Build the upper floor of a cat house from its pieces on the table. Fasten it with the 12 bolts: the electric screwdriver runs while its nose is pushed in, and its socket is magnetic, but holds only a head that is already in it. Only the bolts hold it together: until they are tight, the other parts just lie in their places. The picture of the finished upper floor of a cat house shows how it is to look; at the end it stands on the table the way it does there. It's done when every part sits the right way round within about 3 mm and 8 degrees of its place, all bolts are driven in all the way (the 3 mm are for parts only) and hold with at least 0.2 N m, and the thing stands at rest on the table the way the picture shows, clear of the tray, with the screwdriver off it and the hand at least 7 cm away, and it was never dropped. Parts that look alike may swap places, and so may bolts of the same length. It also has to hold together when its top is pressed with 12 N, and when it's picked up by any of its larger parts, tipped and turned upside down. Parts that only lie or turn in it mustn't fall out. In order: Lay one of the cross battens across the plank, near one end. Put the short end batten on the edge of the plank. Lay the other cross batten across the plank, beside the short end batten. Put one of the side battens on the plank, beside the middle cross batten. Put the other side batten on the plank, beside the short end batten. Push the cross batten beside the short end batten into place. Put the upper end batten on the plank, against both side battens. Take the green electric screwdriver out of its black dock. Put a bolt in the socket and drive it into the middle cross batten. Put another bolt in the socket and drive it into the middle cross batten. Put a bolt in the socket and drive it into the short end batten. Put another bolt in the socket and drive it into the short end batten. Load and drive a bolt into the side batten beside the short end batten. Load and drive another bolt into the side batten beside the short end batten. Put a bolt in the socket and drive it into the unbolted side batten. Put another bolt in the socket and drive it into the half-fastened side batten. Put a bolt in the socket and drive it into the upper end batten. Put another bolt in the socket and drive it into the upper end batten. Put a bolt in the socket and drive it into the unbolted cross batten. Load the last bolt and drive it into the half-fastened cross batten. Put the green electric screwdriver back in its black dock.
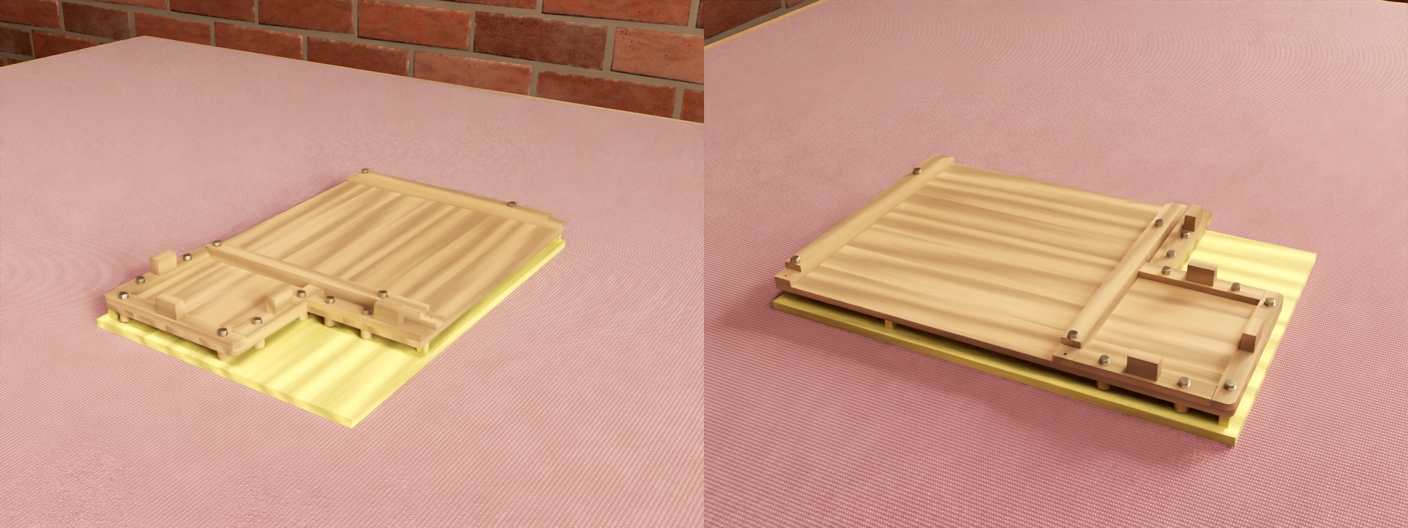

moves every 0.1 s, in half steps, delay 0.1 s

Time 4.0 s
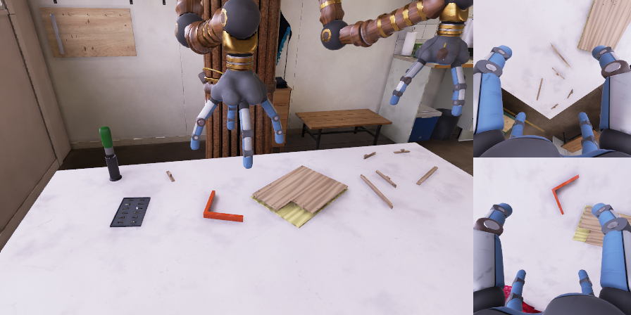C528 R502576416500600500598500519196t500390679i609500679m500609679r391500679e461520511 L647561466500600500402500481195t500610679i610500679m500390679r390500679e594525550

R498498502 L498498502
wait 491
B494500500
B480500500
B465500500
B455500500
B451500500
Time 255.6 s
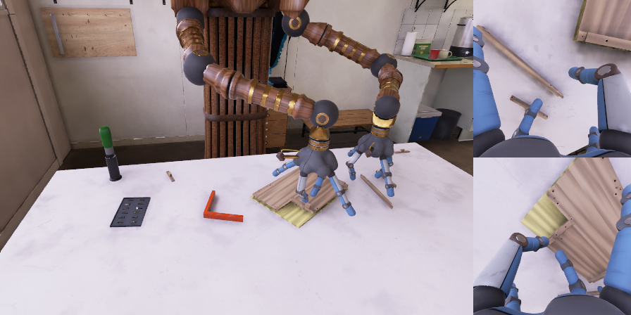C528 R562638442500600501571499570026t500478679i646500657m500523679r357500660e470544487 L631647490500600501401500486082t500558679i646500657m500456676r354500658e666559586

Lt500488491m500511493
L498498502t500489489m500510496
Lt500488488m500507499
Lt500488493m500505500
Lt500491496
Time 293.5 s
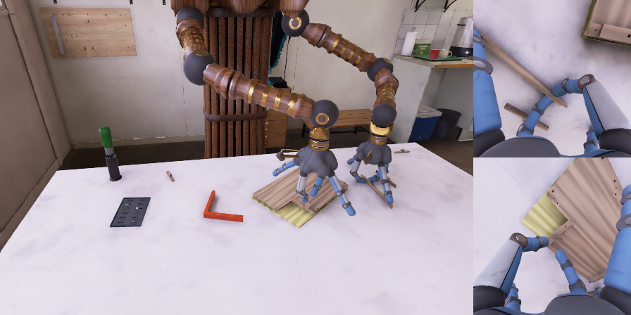C528 R562637443500600501571499570026t500478679i646500657m500523679r357500660e470544487 L632656490501600498401500486007t500513663i648500656m500486663r356500659e665564589

Lt500495495i495500505m500509493r501500501
Lt500492492i491500508m500514488r505500505
Lt500491492m500515488r509500507
Rt500499500 Lt500491493m500515489r509500507
Rt500489504m500510504 Li490500508
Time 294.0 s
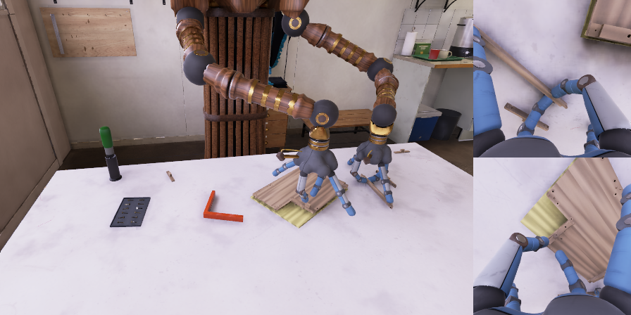C528 R562637443500600501571499570026t500478679i646500657m500523679r357500660e470544488 L632655490501600498401500486003t500511662i648500656m500488662r359500662e665564589

Rt500462509m500537508 Lr508500506
Rt500444507m500566505 Li492500507
Rt500434498m500569498 Li493500506r508500506
Rt500450492m500552492
Rt500471492 Lr508500506
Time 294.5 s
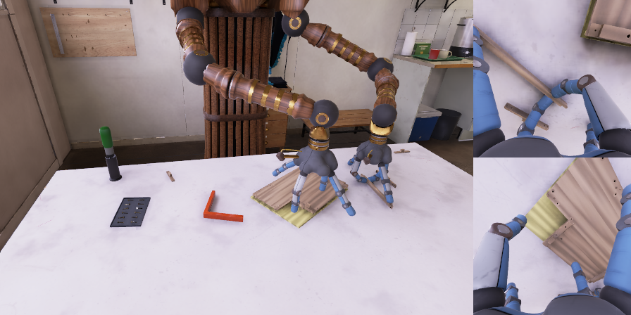C528 R562637443500600501571499570164t500409685i646500657m500592685r357500660e470544488 L632655490501600498401500486003t500511662i648500655m500488662r361500664e665564588

hold
hold
hold
Lr508500506
hold
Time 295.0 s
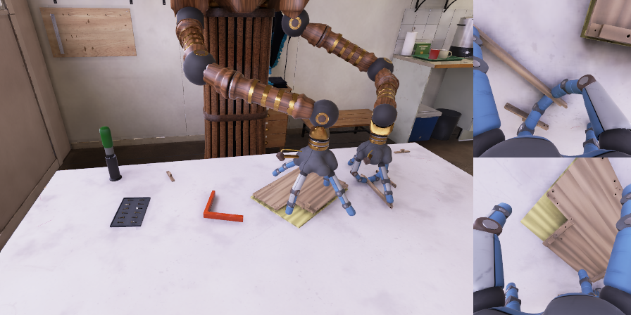C528 R562637443500600501571499570196t500390679i646500657m500609679r357500660e470544488 L632655490501600499401500486003t500511662i648500655m500488662r362500664e665564588

hold
Lr509500506
hold
hold
hold
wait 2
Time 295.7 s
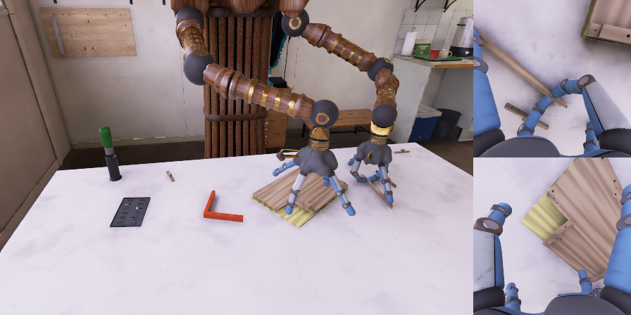C528 R562637443500600501571499570196t500390679i646500657m500609679r357500660e470544488 L632655490501600499401500486003t500511662i648500655m500488662r363500665e665564588

hold
R496496502t500504500m500498500r497500497
R489490507502504496500t500509500m500492500 L498498500
R479482514503508492500t500512500m500489500 L498492500e501490488
R466468524506512483500t500510500m500490499 L496480500r508500505
R453454529507516477500t500507500m500490499 L496468502i493500506r508500505
R440444537509520473500t500506500m500489500e375508500 L496458502i492500506r508500505
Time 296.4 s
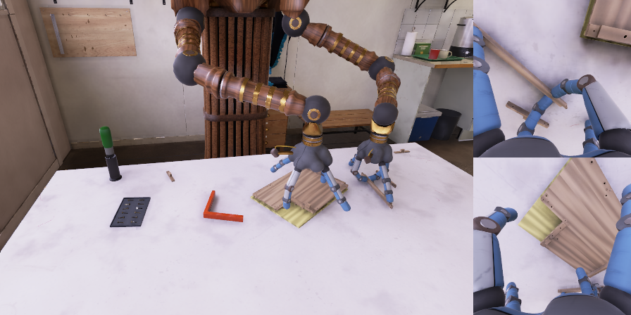C528 R558634446507600503575493566176t500403679i646500657m500598679r358500661e459545486 L632653490501600499401500486003t500511662i644500659m500488662r370500670e665562588

R434440544513522470500t500505500m500488500 L496452502i492500506r508500505
R429438546517524468500t500506500m500488500 L492450503i492500506r506500503
R425438547519524468500t500507500m500489500e361538538 L484452502i492500505r503500501
R427432546518524466500t500508500m500488500 L467456494i492500505e501482474
R427432546520522466500t500508500m500488500 L450460483500504502500i492500505r503500501
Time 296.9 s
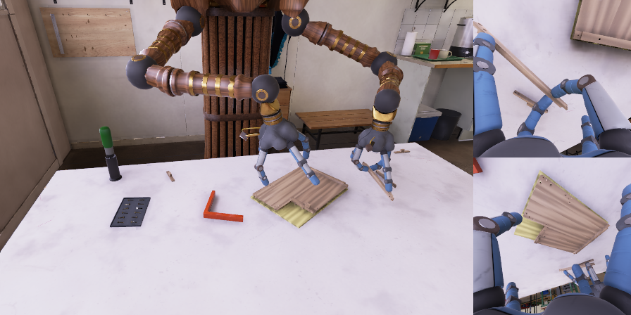C528 R541617457536593508582465546148t500412679i646500657m500580679r358500661e419550491 L630641491500600500401500486003t500511662i632500668m500488662r380500675e667557588

R428436542521520468500t500508500m500488500 L435466477500512504500i492500505r504500502
R432442540521518470500t500508500m500488500e409546568 L429474476498522504500i491500505e485494451
R446454538519516474500t500508500m500488500 L431476475497540508500i492500504
R464470534518514478500t500508500m500488500 L435476477496554515500i494500503r501500500
R491492527512508485500t500510500m500488500 L439480481494560517500i495500502e489494469
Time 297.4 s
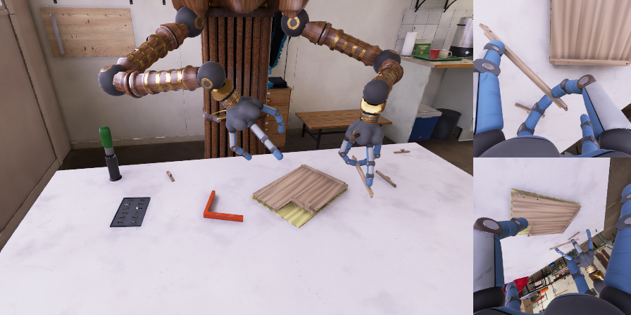C528 R524600468563577512574436522117t500426679i646500657m500562679r358500661e390562510 L613632484496600499400496505003t500511662i620500675m500488662r384500677e665554577

R512510521507504491500t500512500m500488500 L442482482494564517500
R526524513506502495500t500512500m500488496 L443482480492566517500
R527528509t500512500m500488491 L445484480490566519500e485502472
R521520508t500512499m500489488 L446486484488564517500
R513510507t500513498m500488488 L444484488484560516500
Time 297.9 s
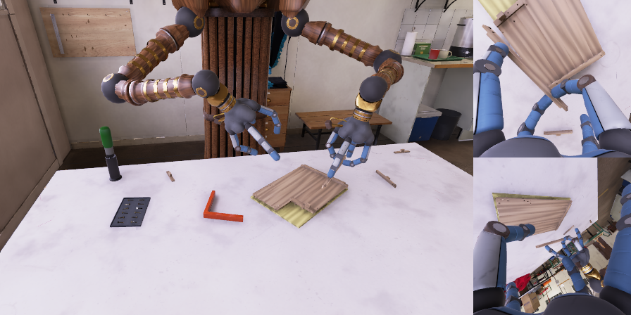C528 R527603473569570514569429513080t500443679i646500657m500543675r358500661e389571515 L596627478480598500424484563003t500511662i616500677m500488662r384500677e662553569

Rt500512493m500489492 L444482488482560518500
Rt500511491m500489497 L444482486482562518500e481510474
Rt500510489m500494499 L442482482480562518500
Rt500512491m500495500 L437480481478562519500
Rt500510494m500496500 L439480481474562519500e475516471
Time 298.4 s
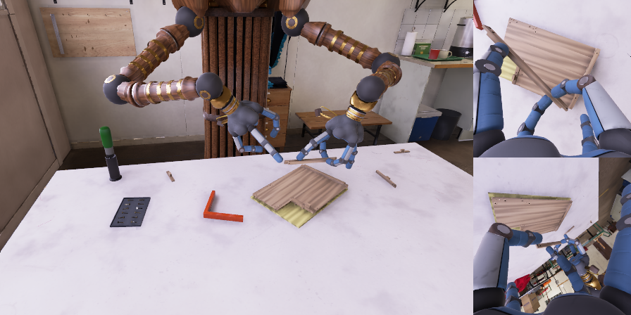C528 R529604474569571514569429513044t500463669i646500657m500527663r358500661e390571515 L580622474464593501476490597003t500511662i615500677m500488662r384500677e657556564

Rt500507497m500497500 L443478480472560519500
Rt500505499 L446482482472556519500
Rt500504500 L444486482472554519500
Rt500498500m500499499 L442484482470556517500e471518473
Rt500502500r495500496 L440482483466556520500
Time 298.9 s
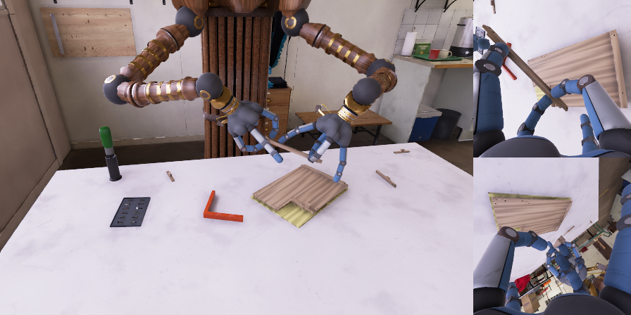C528 R529604474569571514569429513029t500475663i646500657m500523663r358500661e390571515 L563618468449586504533516593003t500511662i615500677m500488662r384500677e650561557

L442484482464554520500
Rr497500497 L444484482460552521500e467522477
Rm500500501 L442484482458552521500
L442484482460550521500
L446486486464544520500
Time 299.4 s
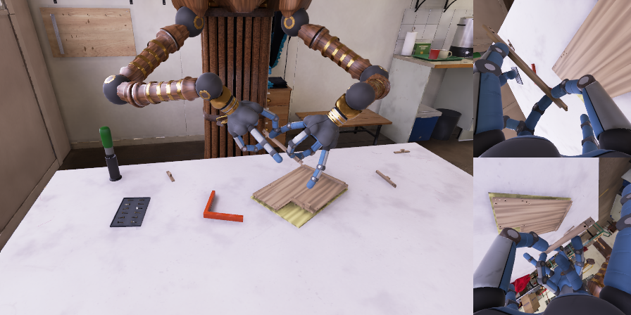C528 R529604474569571514569429513026t500477663i646500657m500522662r354500657e390571515 L548613463437578505565549558003t500511662i615500677m500488662r384500677e641567550

L456488489470536515500
L471490493479524510500
L484492498487516508500e489502489
L494496501492508505500
L498498502m501515489
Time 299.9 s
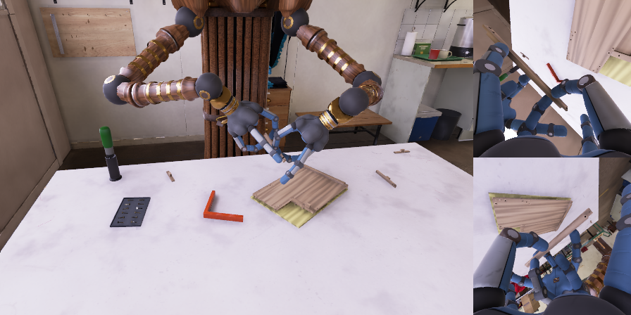C528 R529604474569571514569429513026t500477663i646500657m500523663r354500657e390571515 L536610459428569509570570515003t500511662i615500677m500488662r384500677e634570545

hold
R500500502 L500498502500498500500
hold
hold
hold
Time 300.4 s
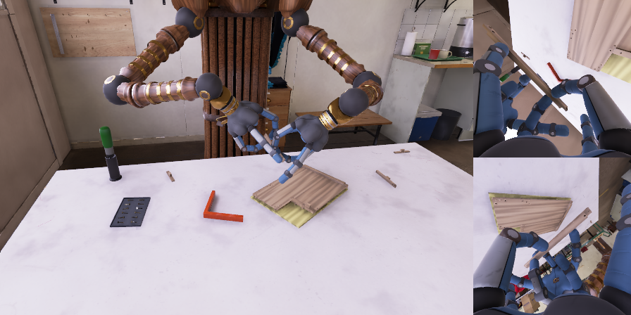C528 R529604474569570514569429513026t500477663i646500657m500523663r354500657e390572515 L535610459428569509569571514003t500511662i615500677m500488662r384500677e634571545

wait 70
Lm500515489
hold
hold
hold
hold
hold
hold
hold
hold
hold
hold
hold
hold
hold
hold
hold
hold
hold
hold
hold
hold
hold
hold
hold
hold
hold
hold
hold
hold
hold
hold
hold
hold
hold
hold
hold
hold
hold
hold
hold
hold
hold
hold
hold
hold
hold
hold
hold
hold
hold
R502500504498500500500
R504502504
R509506505498500498500
R511510505
R513512505498500498500
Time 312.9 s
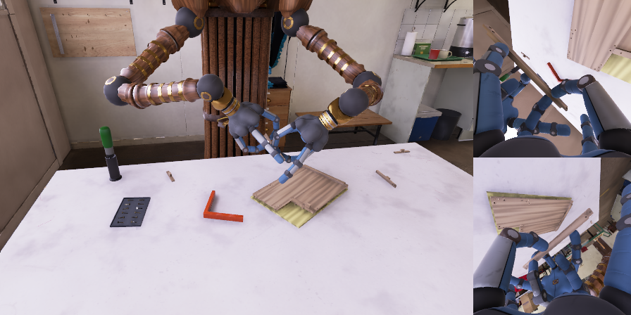C528 R530606474570570514569429514026t500477663i646500657m500523663r354500657e391572515 L535610459428569509569571514003t500511662i615500677m500488662r384500677e634571546

R513512505e510502497
R513512505
R511512505
R508508503
R506504501
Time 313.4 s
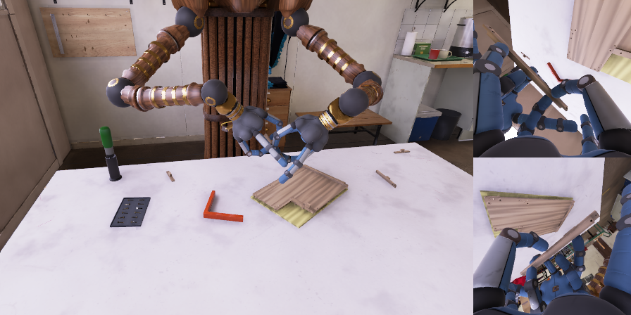C528 R533609475570570513568429515026t500477663i646500657m500523663r354500657e393574515 L535610459428569509569571514003t500511662i615500677m500488662r384500677e634571546

R504502502
hold
hold
Rt500504500m500496500
Rt500505500m500494500
Rt500505500
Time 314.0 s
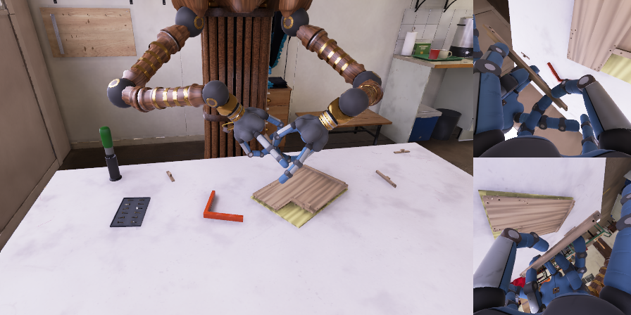C528 R534610475570570513568429515025t500478663i646500657m500522663r354500657e394574515 L535610459428569509569571514003t500511662i615500677m500488662r384500677e634571546

Rt500505500m500494499
Rt500505500m500494499
Rt500505500m500494500
Rt500501499m500499499
Rt500504496i498500503m500493494r503500503
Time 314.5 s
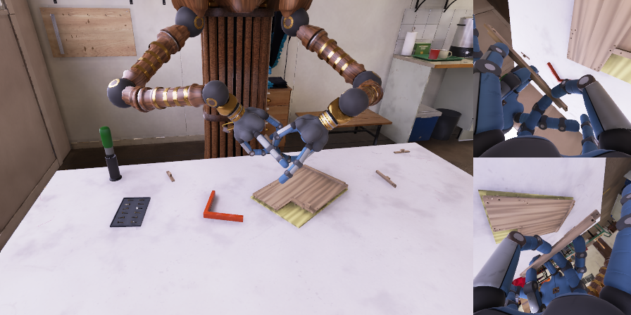C528 R534610475570570513568428515010t500485664i646500657m500514664r354500657e394574515 L535610459428569509569571514003t500511662i615500677m500488662r384500677e634571546

Rt500508493i494500505m500488489r507500506
Rt500510492i492500506m500484487r507500506
Rt500509493i492500506m500485489r508500506
Ri492500506r508500506
Ri492500505r508500506
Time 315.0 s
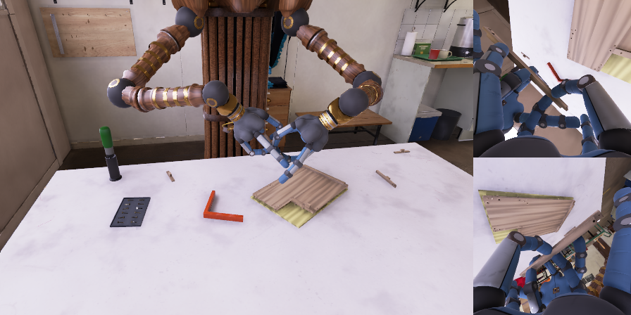C528 R534610475570570513568429515007t500487662i637500664m500513662r363500665e394574515 L535610459428569509569571514003t500511662i615500677m500488662r384500677e634571546

Ri492500505r508500505
Ri492500505r508500505
Ri493500504r508500505
Ri493500504r508500505 Lt500493495m501512491
Ri493500504r507500504 Lt500497498m500505497
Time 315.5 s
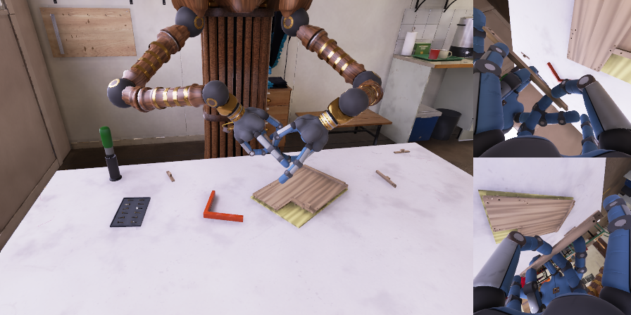C528 R534610475570570513568429515007t500487662i625500672m500513662r375500673e394574515 L535610459428569509569571514003t500511662i615500677m500488662r384500677e634571546

Ri494500503r504500502 Lt500501500m500499500
Ri494500503 Lt500501500
Rr502500500 Lt500502499m500499499
Ri497500502 Lt500502499m500498499
Rr503500501 Lt500505499i504500498m500495499r496500498
Rr503500501 Lt500508500i515500492m500490500r484500492
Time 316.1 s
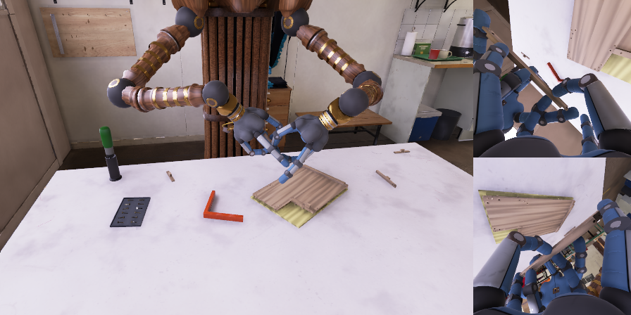C528 R534610475570570513568429515007t500487662i618500676m500513662r382500676e394574515 L535610459428569509569571514009t500514662i615500677m500486662r384500677e634571546

Lt500507501i517500491m500492501r480500488
Li517500490m500496501r481500488
Li514500490r485500489
Li513500490r490500492
Lr494500495
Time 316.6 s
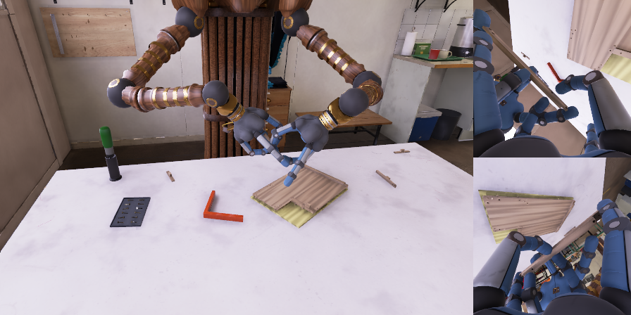C528 R534610475570570513568429515007t500487662i618500676m500513662r384500676e394574515 L535610459428569509569571514025t500522663i636500665m500477663r360500663e634571546

hold
hold
Li501500499
hold
hold
hold
hold
hold
hold
hold
hold
hold
hold
hold
hold
hold
hold
hold
hold
hold
hold
hold
hold
hold
hold
hold
Rm501486490
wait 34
L506492503
L514486502
L528472497
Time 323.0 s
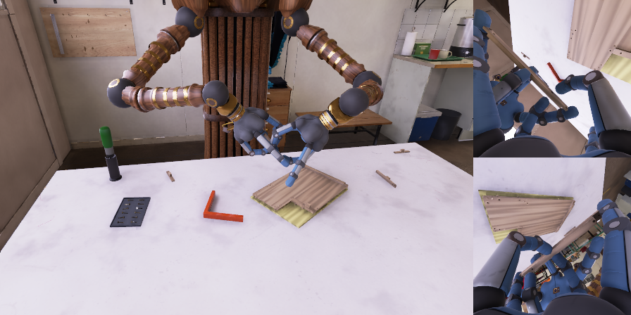C528 R534610475570570513568429515007t500487662i618500676m500513662r384500677e394574515 L535610459428569509569571514025t500522663i646500658m500477663r354500658e635570546

L544460493
L553452504500502496500
L553450520501502492500e533462506
R496494502 L551456543502500484500
R492490503 L551466565503500475500
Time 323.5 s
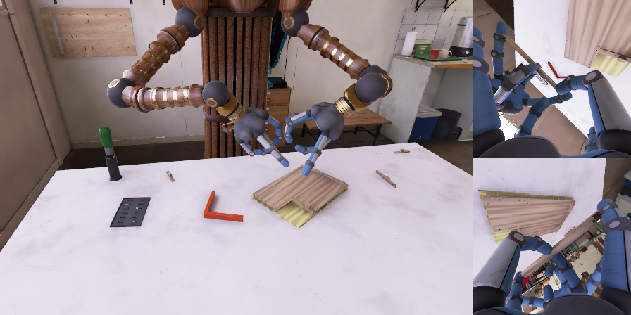C528 R534610475570570513568428515007t500487662i618500676m500513662r384500677e394575515 L548599460430571509571569514025t500522663i646500658m500477663r354500658e641564548

R490488497496498504500 L551474583503502470500e550452533
R491492493493492513500 L555478595502502466500
R505508487487484524500 L555480595502500466500
R522528479480478534500 L552482589502498466500e544446533
R536540476477470543500 L548482583500498466500
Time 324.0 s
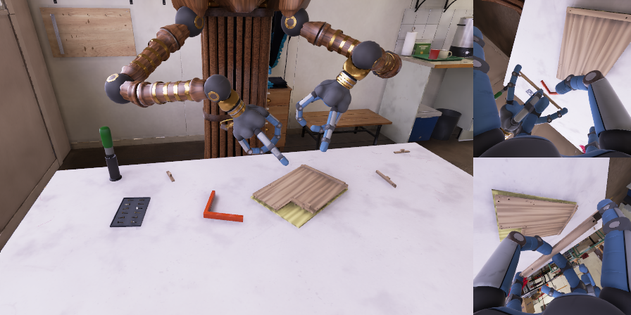C528 R532609473565575513572434520007t500487662i618500676m500513662r384500677e396567509 L562593479450586509586548515025t500522663i646500658m500477663r354500658e656552559

R544546475475466547500e621414410 L544480584498500468500
R546550477475466549500 L542476584498498468500
R546554481477466549500 L542474586496498468500e530440533
R544564479481470544500e648490469 L544476586495498470500
R542576477484476536500 L543478582495496470500
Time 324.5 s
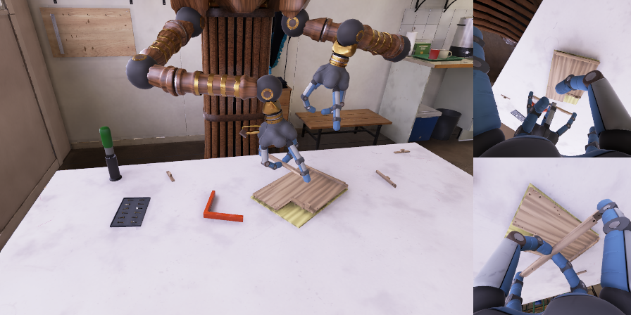C528 R541623466525596509580475555007t500487662i618500676m500513662r384500677e428547488 L576588502479598505596520517025t500522663i646500658m500477663r354500658e667536570

R536582480489484523500 L535484564495496476500
R526574481491492511500 L521488542498498484500
R515560490 L506494521501500492500
R509538495
R504520500 L496498502
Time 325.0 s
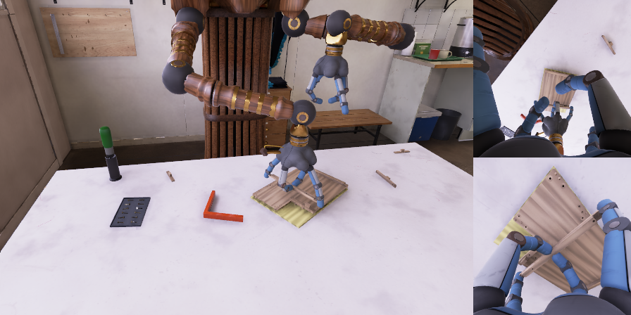C528 R551643460500600501572499569007t500487662i618500676m500513662r384500677e453553488 L587583519500600499598501520025t500522663i646500658m500477663r354500658e671527578

hold
R498500502
R498498502
hold
hold
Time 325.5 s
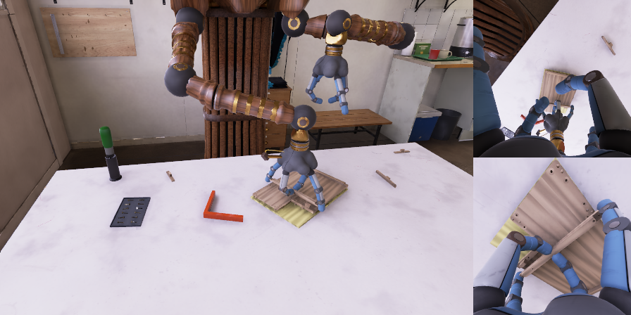C528 R552647459500600500572500569007t500487662i618500676m500513662r384500677e454555488 L587583519500600500598500519025t500522663i646500658m500477663r354500658e671527578

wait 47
Rm500486490
hold
hold
hold
hold
hold
hold
hold
hold
hold
hold
hold
hold
hold
hold
hold
hold
hold
hold
hold
hold
hold
hold
hold
hold
hold
hold
hold
hold
hold
hold
hold
hold
hold
hold
hold
hold
hold
hold
hold
hold
hold
Rm501486490
hold
hold
hold
hold
hold
hold
hold
hold
hold
hold
hold
hold
hold
hold
hold
hold
hold
hold
hold
hold
hold
hold
hold
hold
hold
hold
hold
hold
hold
hold
hold
hold
R498500502
R498506502
R498512504500500498500
R498512504
R498510502498500498500
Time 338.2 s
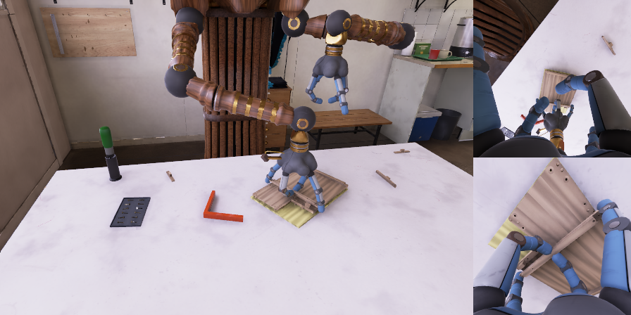C528 R552648459501600500572499569007t500487662i618500676m500513662r384500677e454556489 L587583519500600500598500519025t500522663i646500658m500477663r354500658e671527578

R498508502
R498506502
R498504502
R498502502
R498502500m500486490
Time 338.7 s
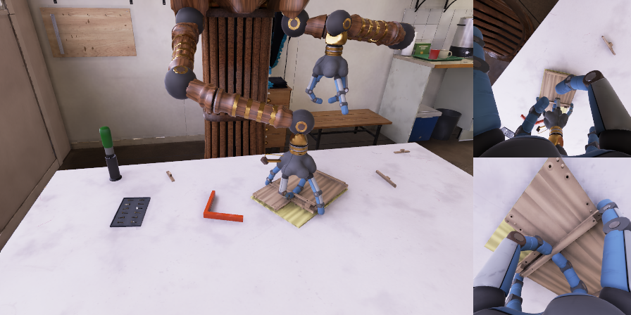C528 R553651460502600499572499569007t500487662i618500676m500513662r384500677e454557489 L587583519500600500598500519025t500522663i646500658m500477663r354500658e671527578

Re510496501
hold
R500502500
R498502502
hold
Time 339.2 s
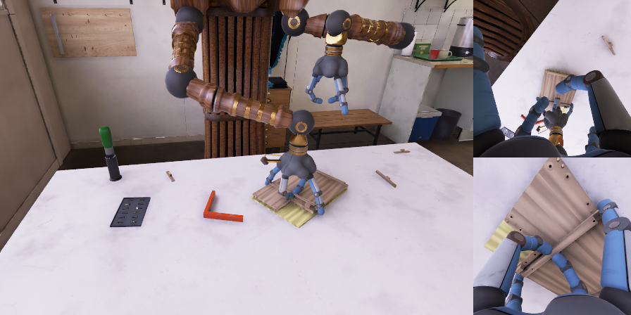C528 R553651460502600499572499569007t500487661i618500676m500513662r384500677e454556489 L587583519500600500598500519025t500522663i646500658m500477663r354500658e671527578

hold
hold
R498504502
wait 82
Rm501486490
hold
hold
hold
hold
hold
hold
hold
hold
hold
hold
hold
hold
hold
hold
hold
hold
hold
hold
hold
hold
hold
hold
hold
hold
hold
hold
hold
hold
hold
hold
hold
hold
hold
hold
hold
hold
hold
Rt500507495m501488491
Rt500503498i499500500m500495497
Rt500499500i500500501m500500501
R498502502t500499500i500500501m500501500
R498500502t500498500i499500500m500502500
R498498500t500498500i501500499m500503500
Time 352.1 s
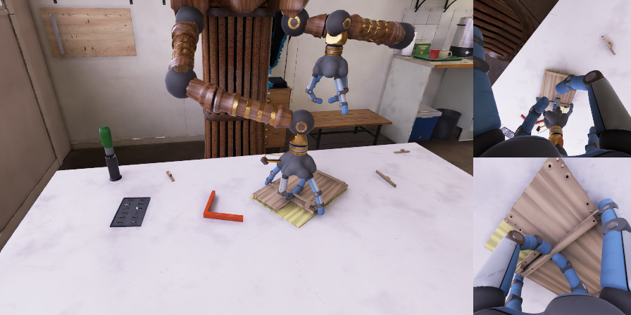C528 R553651460502600499572499569009t500485661i619500676m500514662r384500677e454557489 L587583519500600500598500519025t500522663i646500658m500477663r354500658e671527578

R498494500t500495500m500505500r498500499
R498492502t500492501i512500493m500509501r485500492
R498492502t500495501i517500489m500507501r483500490
Ri518500488m500504501r479500487
Ri515500489r484500489
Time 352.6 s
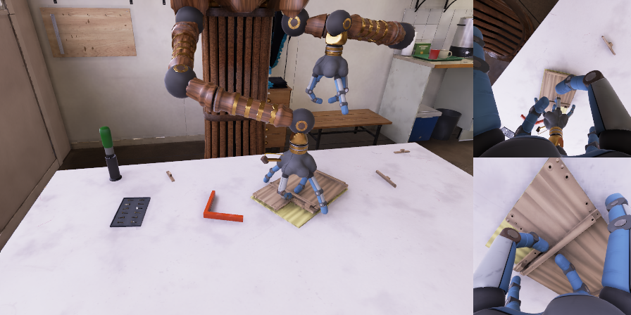C528 R553650460502600499572499569025t500477662i629500670m500522662r373500671e454556489 L587583519500600500598500519025t500522663i646500658m500477663r354500658e671527578

Rr488500491
Ri506500495
Rr496500497
Ri502500498
hold
